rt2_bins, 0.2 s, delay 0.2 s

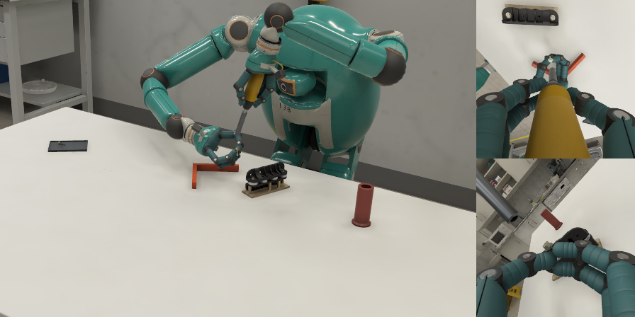R 496 -38 87, 25 97 -7, 70 -23 -68, 0, tips 0 -7 129, 12 5 130, -12 4 129. L 511 -12 250, -4 -30 -95, 88 -46 11, 22, tips 0 20 145, 12 -19 146, -12 -20 146. Base. Camera 2035 654 772, -84 -38 -38, -43 90 5

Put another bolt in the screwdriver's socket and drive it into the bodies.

0 128 128 128 128 128 128 255 128 128 128 128 128 128 128 128 128 124 117 121 152 120 123 241 128 128 128 128 128 128 128 128 128 128 128 128
